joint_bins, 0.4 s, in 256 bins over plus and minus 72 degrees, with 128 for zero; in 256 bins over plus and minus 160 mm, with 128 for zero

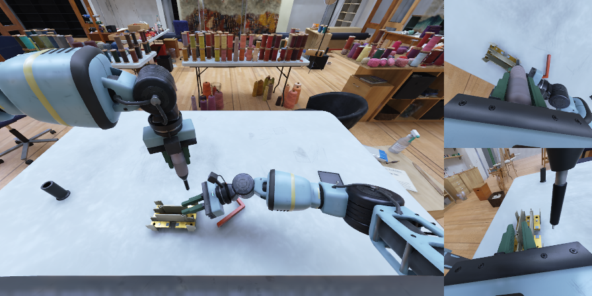R joints 79 23 -91 94 129 -27 102, 380 121 110, -20 93 -32, 98 21 -1, 17. L joints 131 33 -102 110 -76 83 -86, 442 122 277, 1 0 -100, 33 -95 0, 36. Torso joints 447. Base. Head 0 45. Camera 171 0 603, 71 0 -71, 0 -100 0

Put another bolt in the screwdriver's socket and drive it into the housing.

130 124 124 129 123 131 131 38 126 131 122 140 120 120 136 1 123 128 128 128 128 128
